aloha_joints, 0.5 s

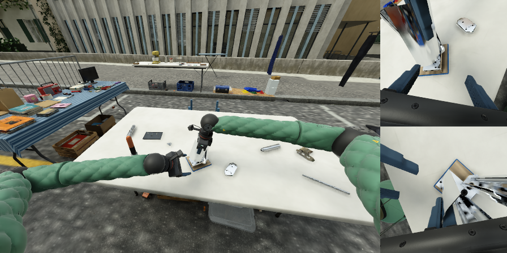R joints 83 32 -91 114 -99 75 -3, 671 37 149, 5 21 -98, 100 -8 3, 2. L joints 49 58 -73 138 -151 51 9, 595 99 119, 57 -53 -62, -82 -36 -44, 90. Torso joints 655. Base. Camera 150 15 673, 82 12 -56, 14 -99 0
[0.856, 1.021, -1.276, 2.410, -2.630, 0.888, 0.165, 0.82, 1.444, 0.556, -1.596, 1.982, -1.735, 1.310, -0.056, 0.02, 0.655, 0.000, 0.000, 0.000]

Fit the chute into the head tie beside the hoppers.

[0.857, 1.021, -1.277, 2.410, -2.629, 0.889, 0.164, 0.82, 1.441, 0.556, -1.598, 1.983, -1.739, 1.307, -0.055, 0.00, 0.655, 0.000, 0.000, 0.000]
